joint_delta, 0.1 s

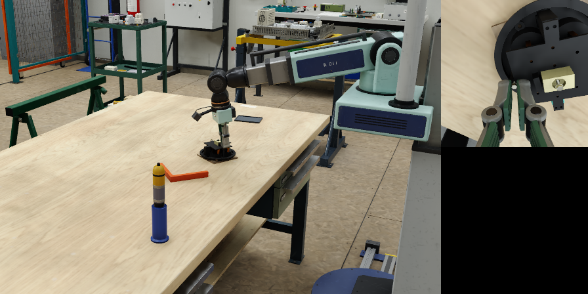R joints -19 77 51 51 -2 -85 -24, 543 159 827, -11 -8 -99, 69 -72 -2, 5. Torso joints 685. Base. Camera -200 1900 1488, 38 -86 -34, -91 -41 2

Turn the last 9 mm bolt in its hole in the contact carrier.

R498501506506495473506495 B500500500
